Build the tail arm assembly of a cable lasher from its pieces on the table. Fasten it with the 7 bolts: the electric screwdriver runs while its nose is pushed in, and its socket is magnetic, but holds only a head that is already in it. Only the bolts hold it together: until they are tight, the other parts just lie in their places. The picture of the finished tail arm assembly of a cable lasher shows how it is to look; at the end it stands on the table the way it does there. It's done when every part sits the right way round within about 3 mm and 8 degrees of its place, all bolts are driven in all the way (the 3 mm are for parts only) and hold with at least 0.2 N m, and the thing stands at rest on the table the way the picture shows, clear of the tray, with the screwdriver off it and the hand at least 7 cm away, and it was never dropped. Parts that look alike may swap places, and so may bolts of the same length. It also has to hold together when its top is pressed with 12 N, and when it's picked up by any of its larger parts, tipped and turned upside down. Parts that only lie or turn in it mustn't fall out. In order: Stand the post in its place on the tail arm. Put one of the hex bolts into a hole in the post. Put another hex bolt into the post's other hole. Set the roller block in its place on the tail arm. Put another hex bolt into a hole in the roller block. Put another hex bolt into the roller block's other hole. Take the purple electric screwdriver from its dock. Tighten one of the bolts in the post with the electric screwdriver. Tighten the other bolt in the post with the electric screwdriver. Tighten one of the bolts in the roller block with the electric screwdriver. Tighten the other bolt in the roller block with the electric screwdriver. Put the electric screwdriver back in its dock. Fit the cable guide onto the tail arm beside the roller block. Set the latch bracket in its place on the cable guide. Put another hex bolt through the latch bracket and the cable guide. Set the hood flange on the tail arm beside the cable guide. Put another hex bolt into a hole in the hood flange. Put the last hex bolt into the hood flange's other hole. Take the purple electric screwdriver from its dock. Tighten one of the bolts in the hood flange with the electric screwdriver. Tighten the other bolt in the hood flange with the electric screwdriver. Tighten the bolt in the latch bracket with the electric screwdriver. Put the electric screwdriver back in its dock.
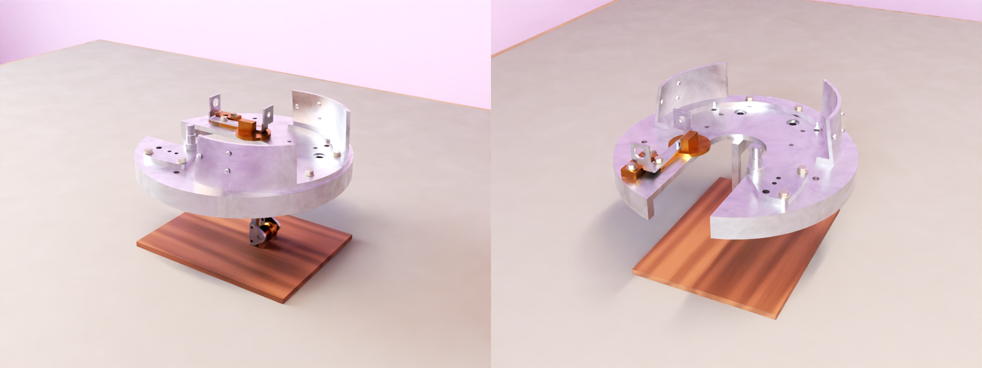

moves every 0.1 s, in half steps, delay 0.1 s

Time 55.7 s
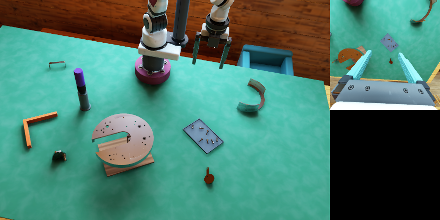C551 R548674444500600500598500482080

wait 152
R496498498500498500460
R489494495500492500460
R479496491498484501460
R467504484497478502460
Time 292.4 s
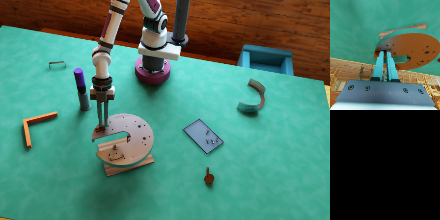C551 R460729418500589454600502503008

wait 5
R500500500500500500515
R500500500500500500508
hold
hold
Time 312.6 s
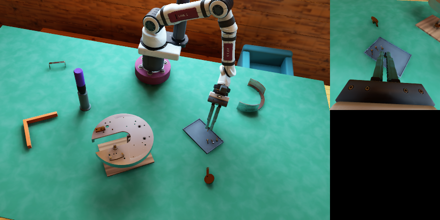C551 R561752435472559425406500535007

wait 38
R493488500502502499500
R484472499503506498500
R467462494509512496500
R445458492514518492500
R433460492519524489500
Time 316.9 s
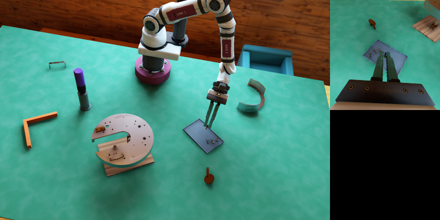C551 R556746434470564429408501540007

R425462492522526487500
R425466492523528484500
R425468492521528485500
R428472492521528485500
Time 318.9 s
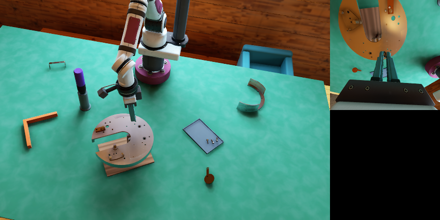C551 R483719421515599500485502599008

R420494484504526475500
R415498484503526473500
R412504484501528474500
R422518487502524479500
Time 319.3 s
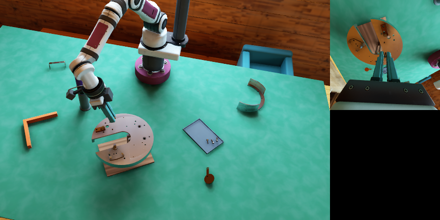C551 R465718418535594499505499600008

R439532490501518484500
R462536495499510491500
R484534499
R497522500
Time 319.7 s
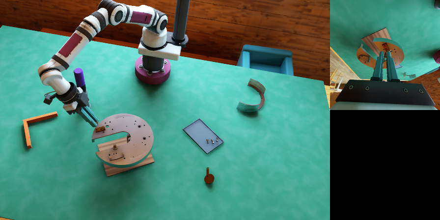C551 R454723416545589495515498599008

hold
hold
hold
hold
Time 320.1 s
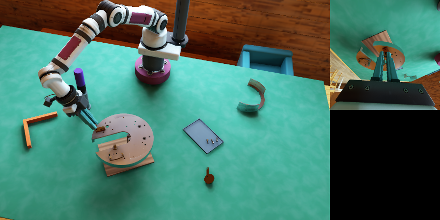C551 R454725416544590495515498599008

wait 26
R498500501499500498500
hold
R498500501500500497500
R500502500502500499500
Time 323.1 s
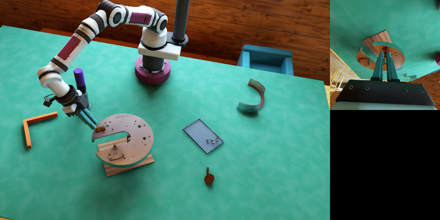C551 R453725416545589494515498599008

R500506500
R500508500
R500506500
R500504500
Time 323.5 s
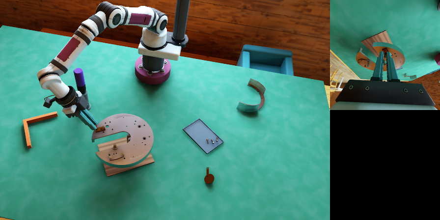C551 R453727416545589495515498599008

R500504500
R500506500
R500506500
R500504500
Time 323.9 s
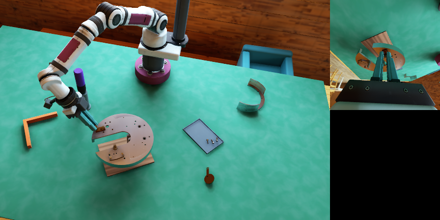C551 R453728416545589495515498599008

hold
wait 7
R500502500
hold
R500504500
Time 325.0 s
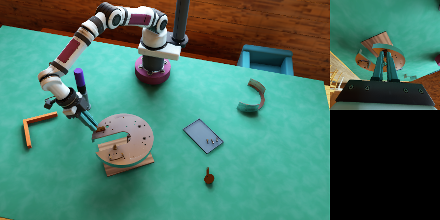C551 R453728416545589495515498599008

hold
R498502501500500500515
R500502500500500500508
hold
R500502500
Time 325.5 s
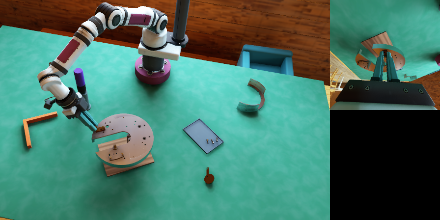C551 R453728416545589495515498599010

hold
hold
hold
R496488501
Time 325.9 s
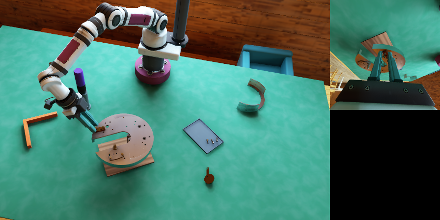C551 R453729416545589495515498599016

R488476501
R484468502
R482466503
R488476501
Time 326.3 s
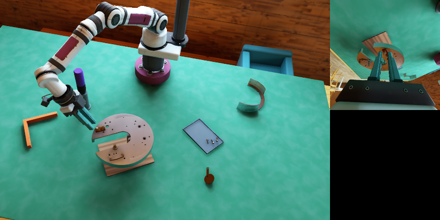C551 R451723416545589495515498599016

R496490501
hold
hold
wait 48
R498496501500500500540
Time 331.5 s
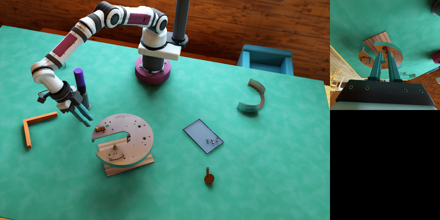C551 R450721417545589495515498599016

R497480502500500500540
R494462509501502502540
R487444527500506503540
R479432542500508503540
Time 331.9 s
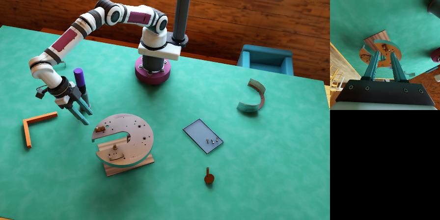C551 R448714419544590494517498598047

R471428560501510504533
R465430574502514506500
R462438584501516509500
R461446590503516510500
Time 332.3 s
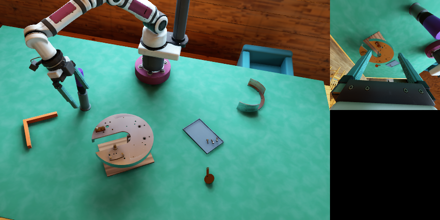C551 R442700432540591489526500597080

R460454595504518509500
R460464600504520509500
R462480601505522511500
R464496597507520510500
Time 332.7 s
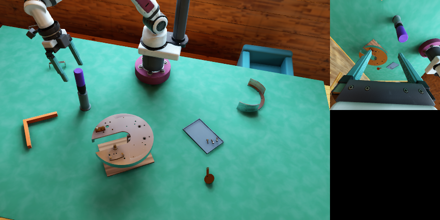C551 R432691454529594484542502591080

R473520579506516508500
R479540557505512507500
R489542533505508504500
R495532513
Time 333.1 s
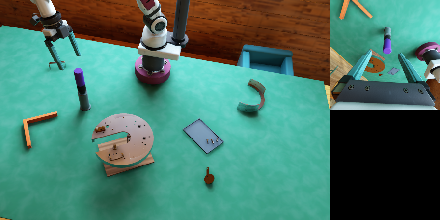C551 R428698467524596484551502586080

R500518503
hold
hold
hold
hold
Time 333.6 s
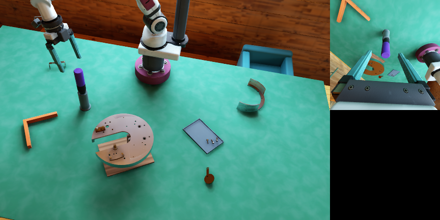C551 R428700467523596485551501586080

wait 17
R503510500
R508526501
R513546498
R517564493
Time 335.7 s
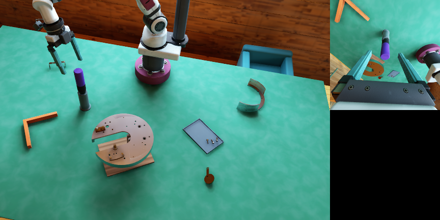C551 R429704467523596485551501586080

R520576490
R522584489498500501478
R519578489
R516562491
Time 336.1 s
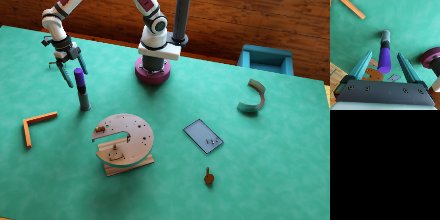C551 R434723465524596485551501586061

R510542493
R507526495
R503514498
hold
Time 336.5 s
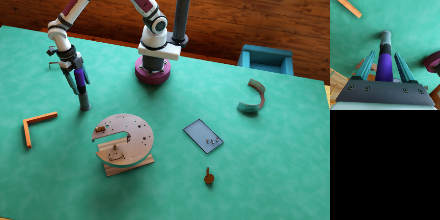C551 R435729464523596485551501586058

hold
R500500500500500500460
R500500500500500500460
R500500500500500500460
R500500500500500500460
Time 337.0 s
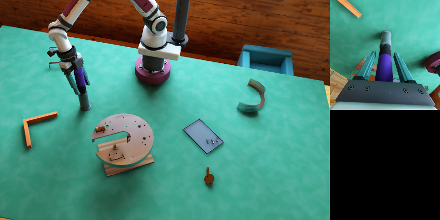C551 R435730463523596485551501586045

R500500500500500500462
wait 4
R500494500
R500484500
R498466501
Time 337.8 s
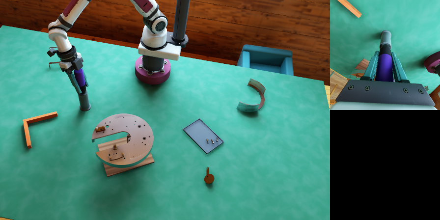C551 R435729463523596485551501586034

R498450501
R500434500
R499418498
R499414498
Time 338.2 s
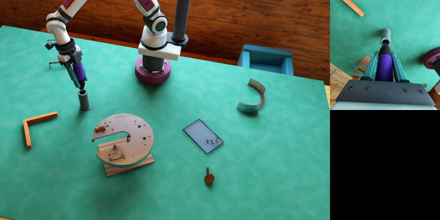C551 R435717464523596485551502586034

R502418499
R502432499
R500450500
R498470501
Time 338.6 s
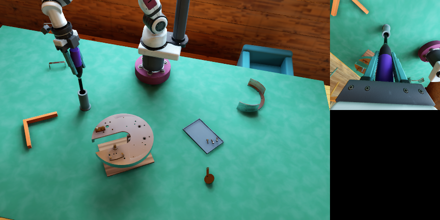C551 R435701464523596485551502586034

hold
hold
R500498500
hold
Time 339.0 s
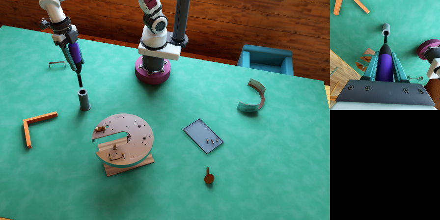C551 R435699464523596485551501586034

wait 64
R503488490500502500500
R505474477500506500500
R510468456500510500500
R517468434500514500500
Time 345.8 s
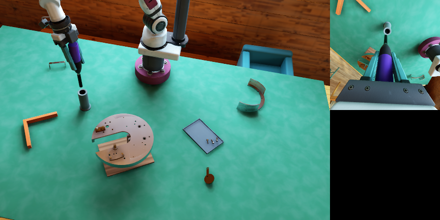C551 R436696460523596484553501585034

R524472414500518500500
R529478403497522500500
R533484398497522500500
R536488396497522500500
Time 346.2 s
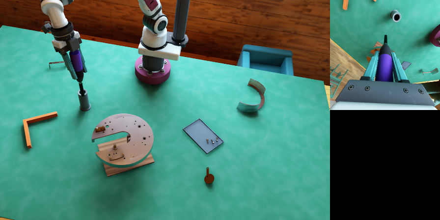C551 R443690439520596482566500575034

R538490394497520500500
R540492395497520500500
R544496397497520500500
R547500400497518500500
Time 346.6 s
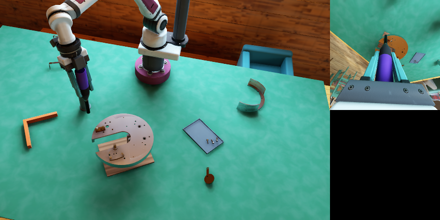C551 R451689417517596479576500565034

R551502402497518500500
R553504403497516500500
R556508406497516500500
R556512410497516500500
